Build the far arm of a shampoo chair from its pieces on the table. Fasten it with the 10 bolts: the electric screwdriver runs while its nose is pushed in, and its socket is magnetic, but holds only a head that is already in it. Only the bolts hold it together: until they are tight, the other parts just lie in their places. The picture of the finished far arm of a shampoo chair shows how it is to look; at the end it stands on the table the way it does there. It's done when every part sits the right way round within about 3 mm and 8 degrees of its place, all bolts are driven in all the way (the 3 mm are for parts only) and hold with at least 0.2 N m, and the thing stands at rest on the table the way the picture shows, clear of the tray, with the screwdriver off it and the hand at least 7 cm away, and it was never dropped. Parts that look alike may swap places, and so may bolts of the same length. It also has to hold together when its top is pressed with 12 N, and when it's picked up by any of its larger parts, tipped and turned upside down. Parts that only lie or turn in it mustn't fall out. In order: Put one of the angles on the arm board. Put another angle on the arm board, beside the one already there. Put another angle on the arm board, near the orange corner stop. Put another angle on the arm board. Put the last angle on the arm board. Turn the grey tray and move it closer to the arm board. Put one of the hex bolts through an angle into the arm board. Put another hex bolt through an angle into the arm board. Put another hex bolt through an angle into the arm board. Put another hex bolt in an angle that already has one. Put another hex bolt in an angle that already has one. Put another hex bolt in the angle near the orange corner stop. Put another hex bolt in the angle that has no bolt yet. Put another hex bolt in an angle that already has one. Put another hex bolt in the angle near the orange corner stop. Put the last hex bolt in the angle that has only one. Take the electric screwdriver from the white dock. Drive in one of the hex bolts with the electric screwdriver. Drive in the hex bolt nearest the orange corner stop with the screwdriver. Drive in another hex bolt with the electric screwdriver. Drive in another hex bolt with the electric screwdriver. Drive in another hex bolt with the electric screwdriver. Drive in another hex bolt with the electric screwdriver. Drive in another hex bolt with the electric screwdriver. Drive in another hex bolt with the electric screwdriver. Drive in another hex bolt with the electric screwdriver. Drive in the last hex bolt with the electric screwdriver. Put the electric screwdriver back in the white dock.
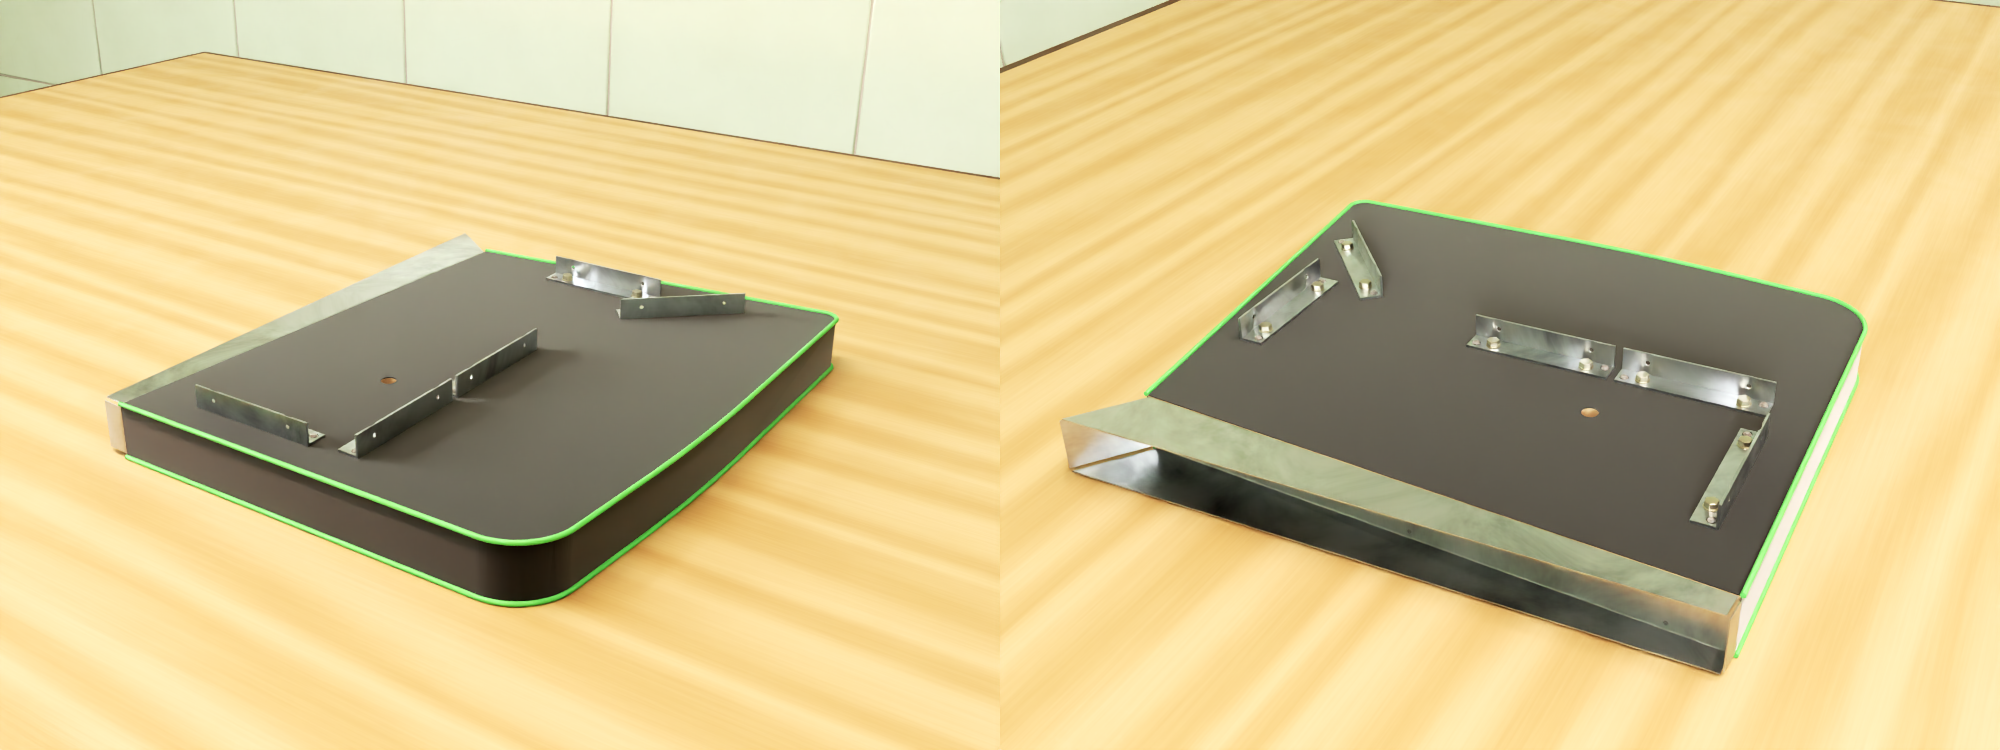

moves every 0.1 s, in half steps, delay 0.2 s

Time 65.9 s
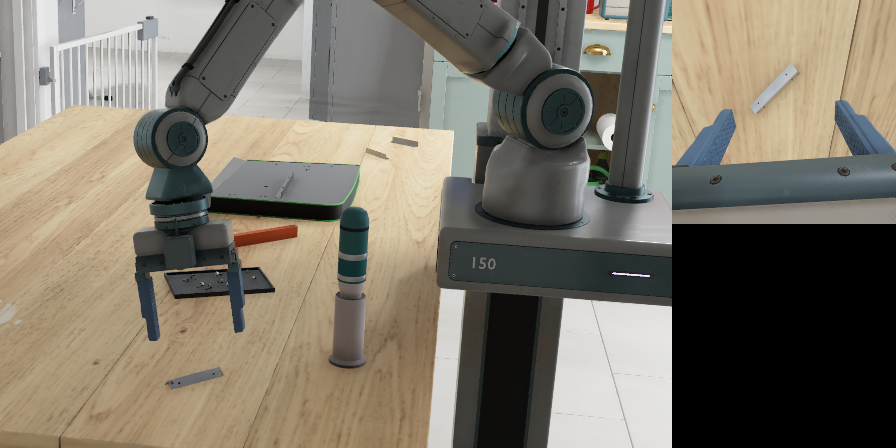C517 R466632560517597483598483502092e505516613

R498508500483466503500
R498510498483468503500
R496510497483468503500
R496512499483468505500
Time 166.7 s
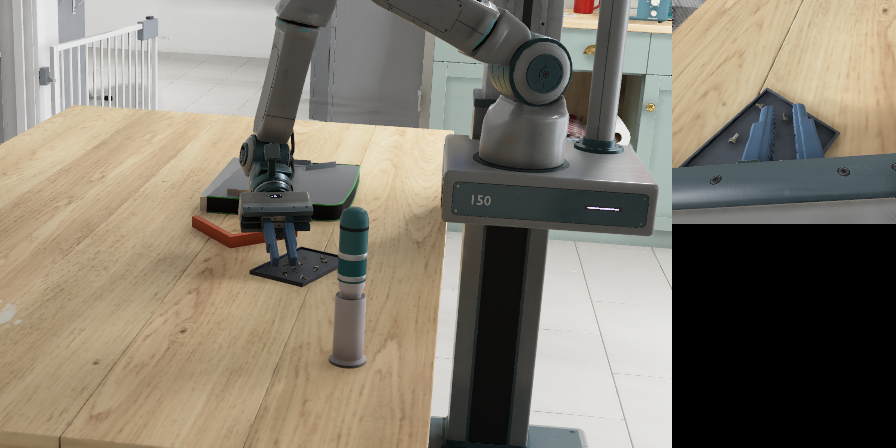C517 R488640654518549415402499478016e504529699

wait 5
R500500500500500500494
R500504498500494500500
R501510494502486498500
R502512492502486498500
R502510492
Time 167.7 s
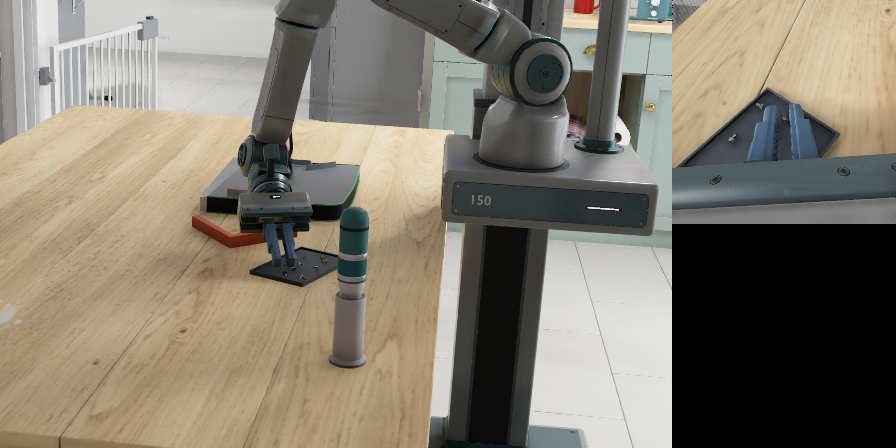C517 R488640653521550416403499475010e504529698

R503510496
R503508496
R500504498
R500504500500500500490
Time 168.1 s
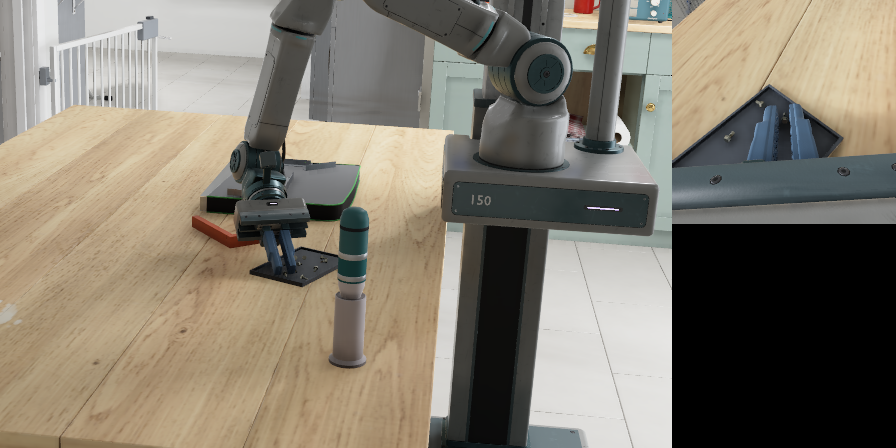C517 R489642652525550417404499470010e503532696

R500506500
hold
hold
hold
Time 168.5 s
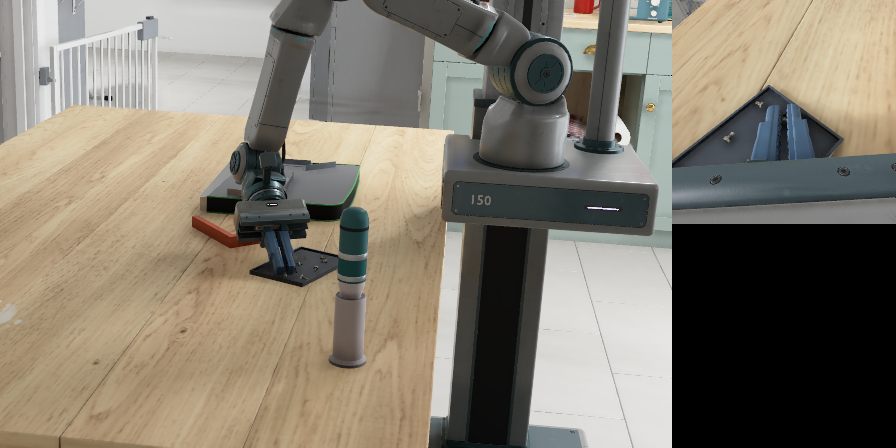C517 R489642652525549417405499470006e503533697

hold
hold
hold
hold
Re497498514
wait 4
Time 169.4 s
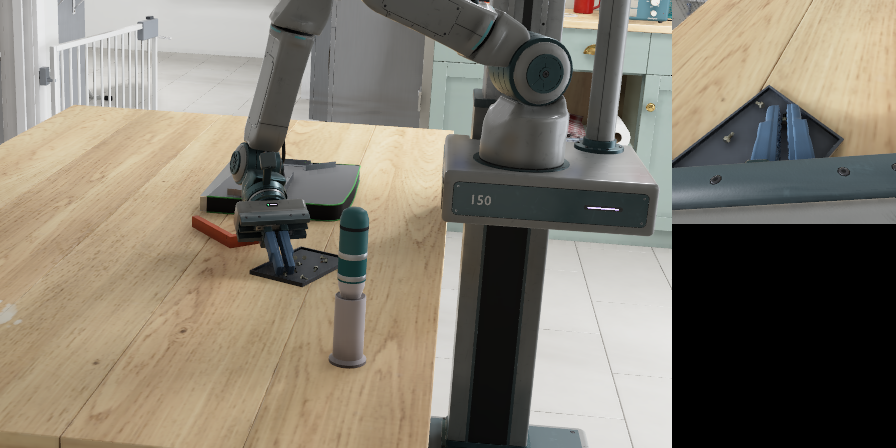C517 R489642652525549417405499470006e502532699

hold
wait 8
R500504500
R500498500
R500490500
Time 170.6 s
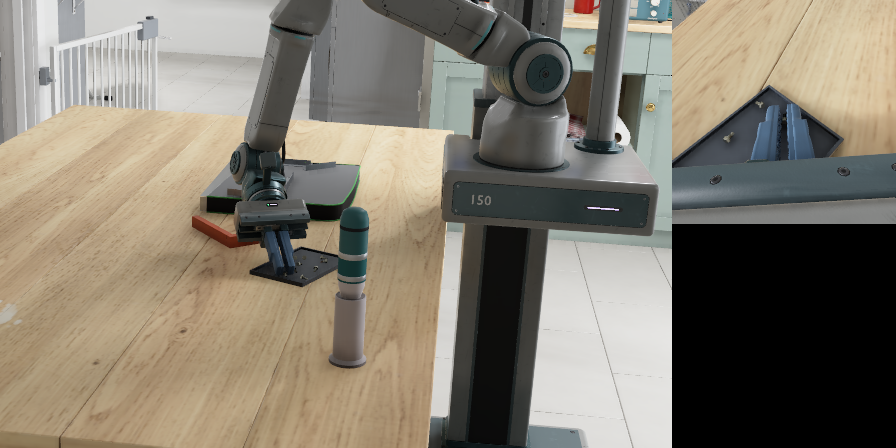C517 R489642652525549417405499470006e502532699

R500480500
R500476500502502498500
R500476502503506496500
R501478504504514493500
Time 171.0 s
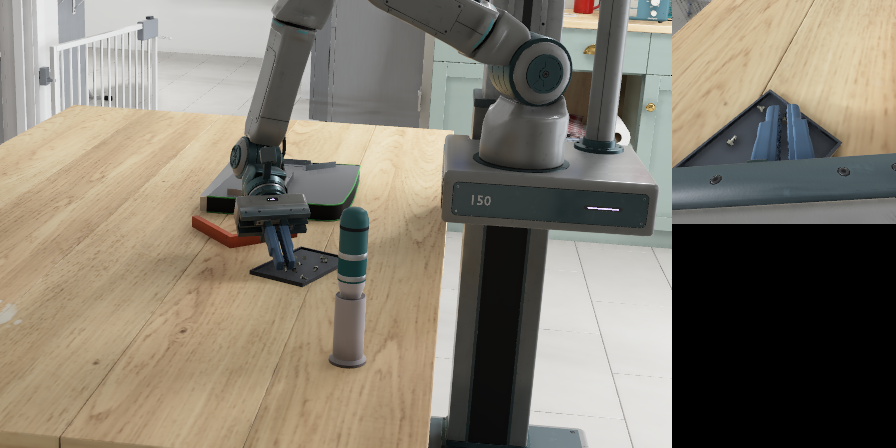C517 R489640652525550417404500471006e503530699

R500482508507522485500
R499484512510526482500
R499486514512528482500
R498486518512530480500
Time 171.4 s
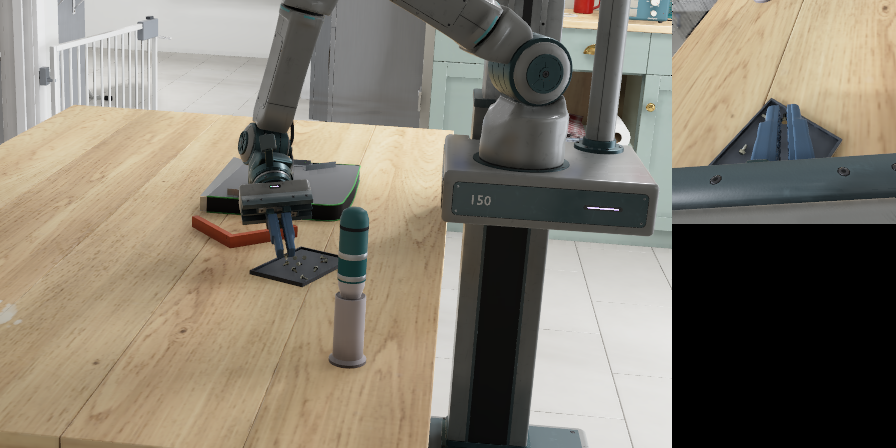C517 R488635653519552417402508483006e506525699

R497486522512528480500
R499488526512528480500
R498488528512528480500
R498488530512526480500
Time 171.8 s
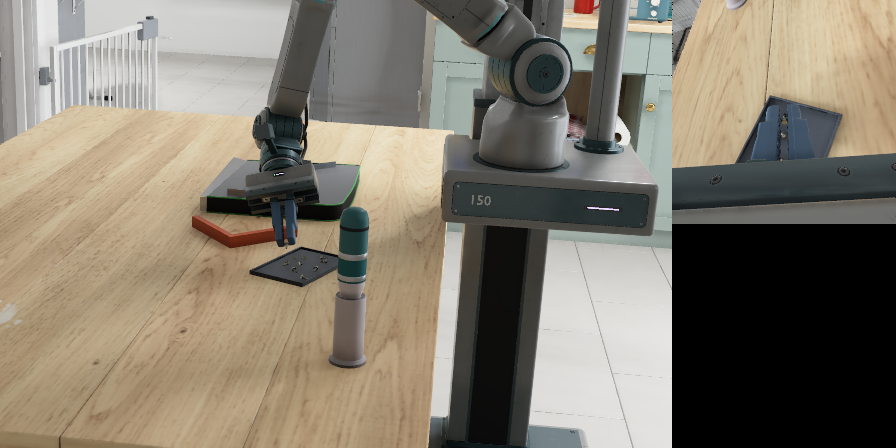C517 R488632657509558419403523505006e510518700

R497490534513526478500
R496492538513526478500
R497490542513526478500
R497490544515526479500
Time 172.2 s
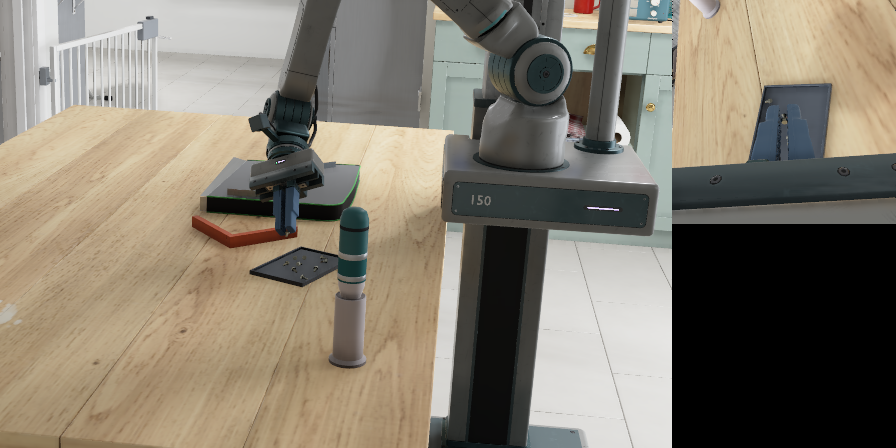C517 R487630664503564423411536527006e515512701

R496490548515526479500
R496490550515526479500
R497492554517524477500
R498494557517524477500
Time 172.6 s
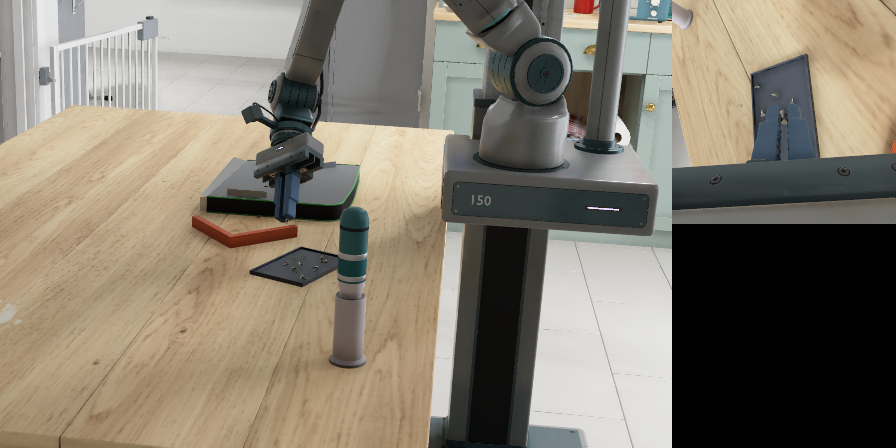C517 R486628674499572430425546548006e519507703

R495494560517522477500
R497492565517522477500
R494492568519522479500
R493494572521522480500
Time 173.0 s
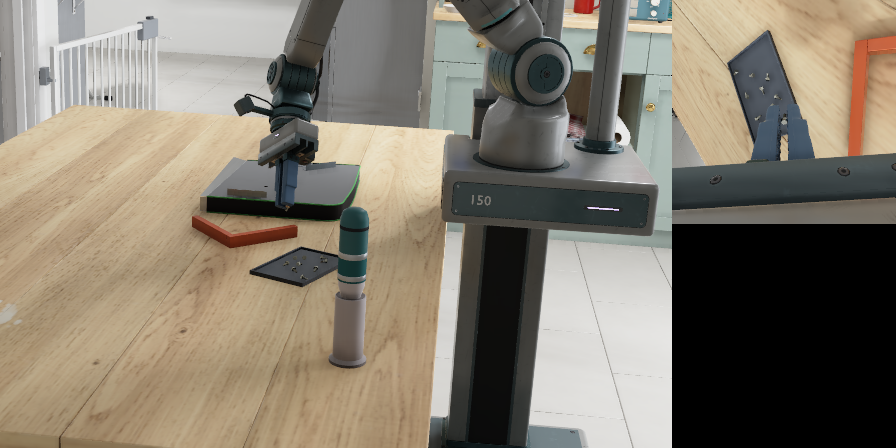C517 R485627687501580440444550566006e522504704

R494498578521522478500
R495500583523520478500
R494498585525520481500
R494496587525520481500
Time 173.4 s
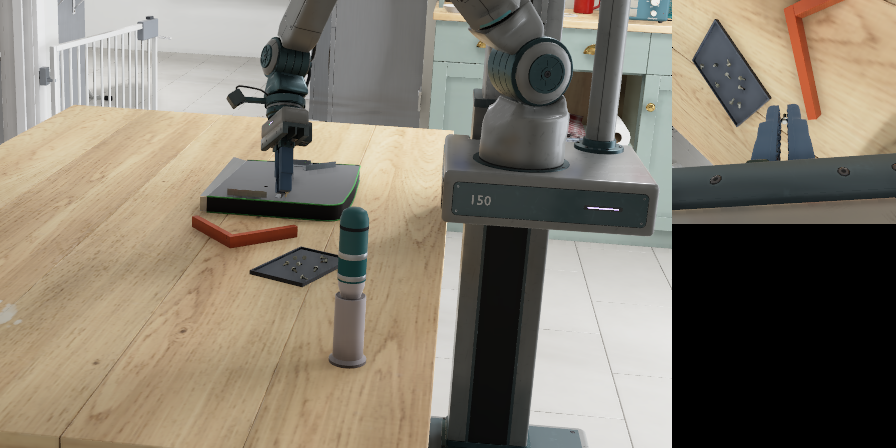C517 R484626703505588452464546581006e523503704

R494498589525518481500
R496502589526518483500
R497504591528518483500
R497506591528518483500
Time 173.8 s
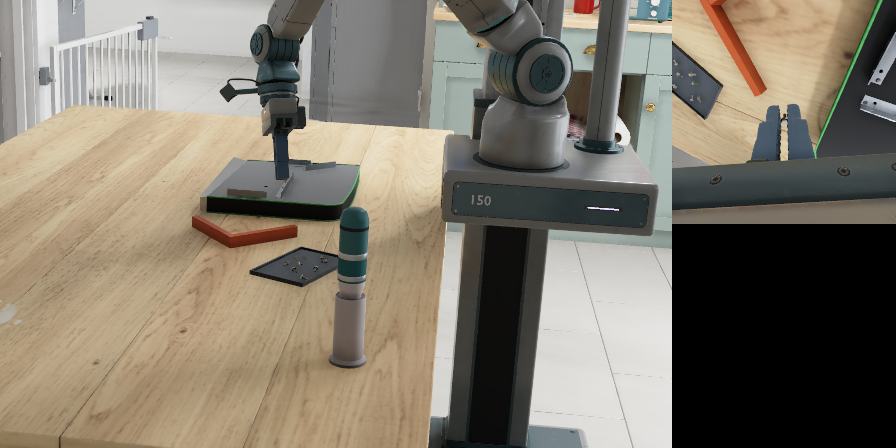C517 R482625722512594467482535592006e521505703

R494510589530518486500
R493518582531518488500
R495528571531518488500
R494532556526516491500
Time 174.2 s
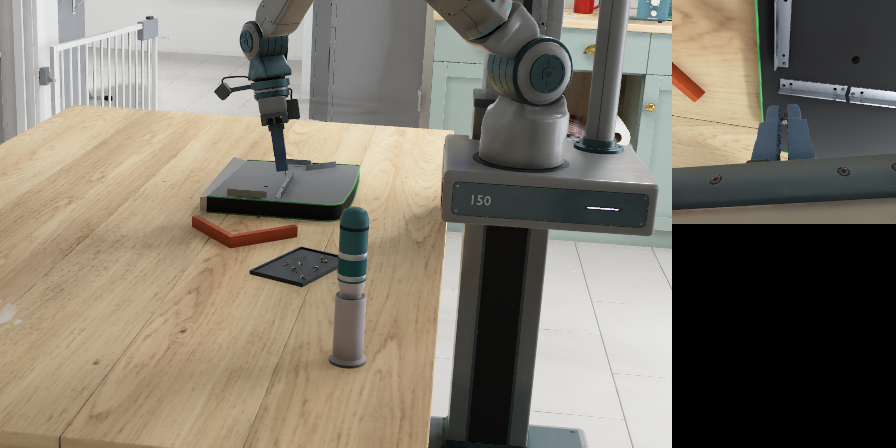C517 R482627740519597483497518598006e515511701

R495528532515510495500
R498520512
hold
hold
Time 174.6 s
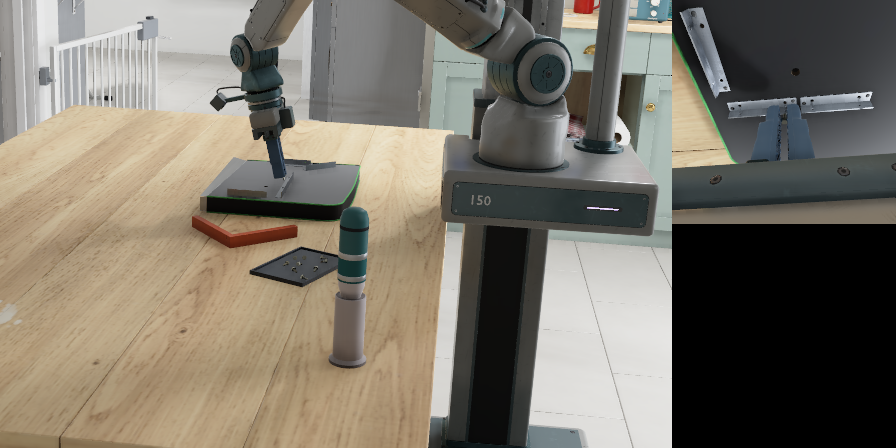C517 R480633752524597498509500600006e509521698

R500500498500500500500
hold
hold
hold
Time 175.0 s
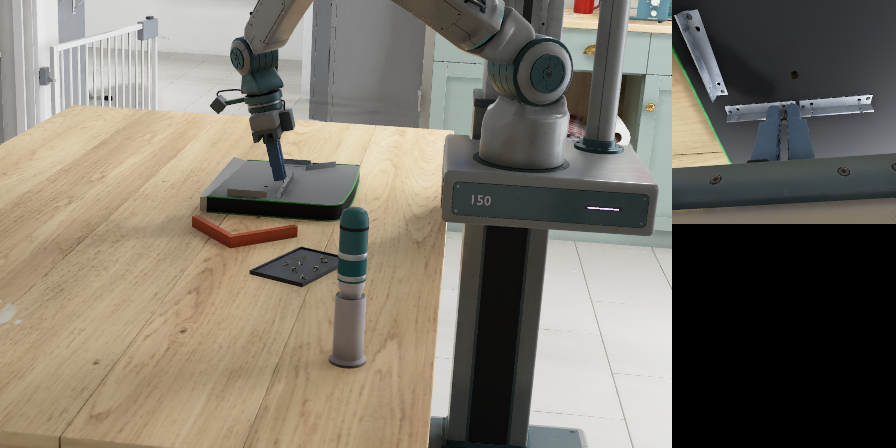C517 R480634752524597498509500600006e508522698

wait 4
R500502500
R500508502
R498512502
R498512500
R500508500
R500506500
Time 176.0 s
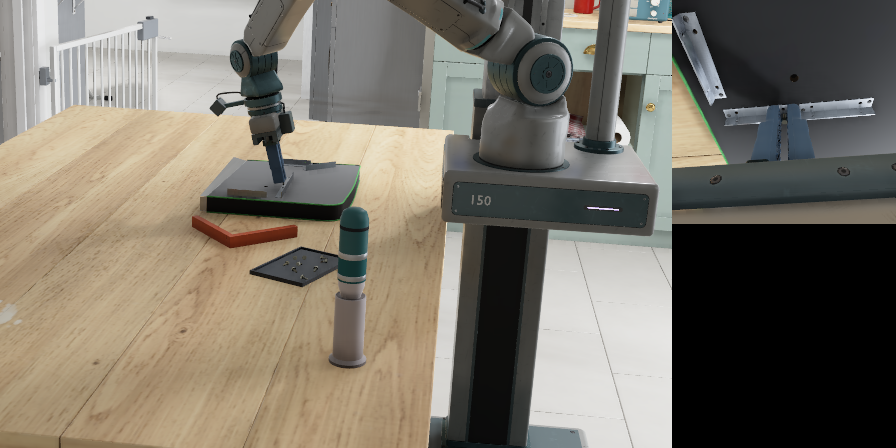C517 R480635752524597498509500600006e508523698

R500504500
R500504500
R500504500
hold
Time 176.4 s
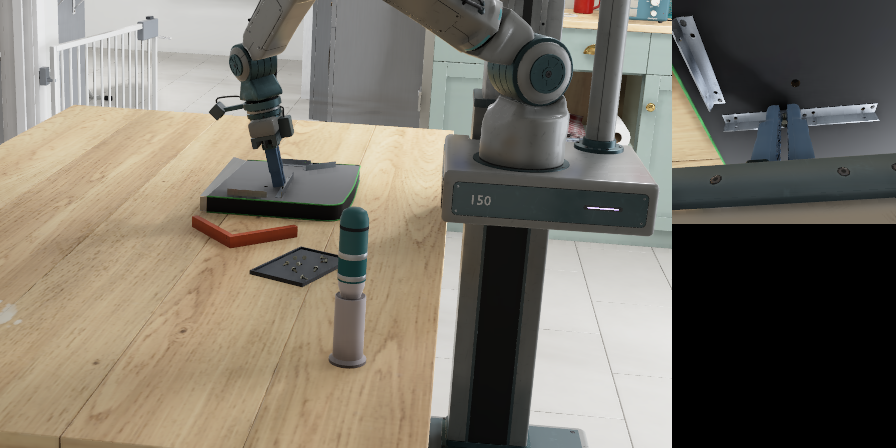C517 R480637752524597498509500600006e507524698

hold
hold
hold
hold
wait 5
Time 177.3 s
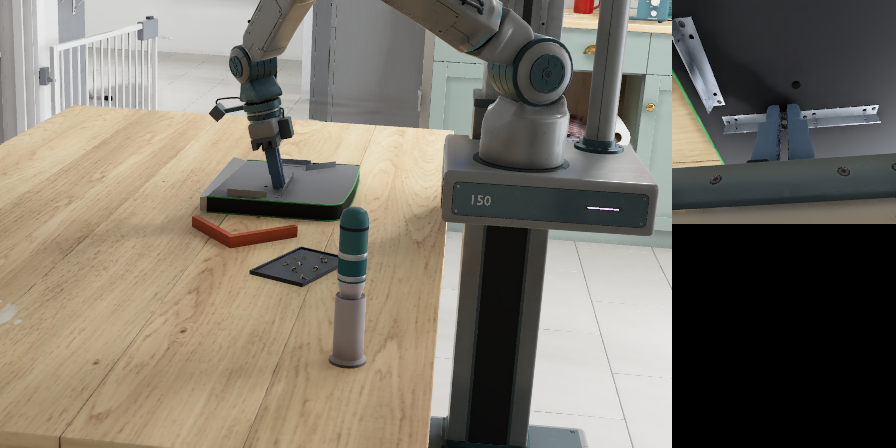C517 R480637752524597498509500600006e507524699

R500500502500500500509
R500502502500500502500
R500504502502500502500
R500502500502500502509
R500500500500500500514
R500500500500500500504
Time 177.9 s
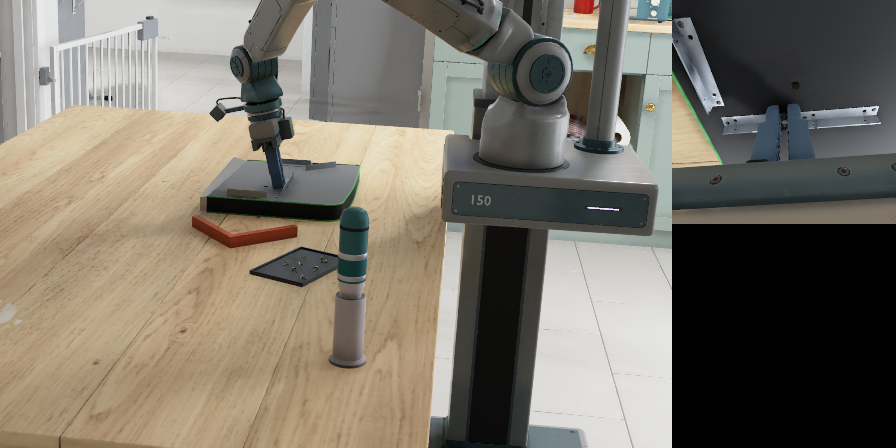C517 R480638752524597498509500600007e507524699

R500500500500500500497
R500494500
R500488500500500500497
R500482500
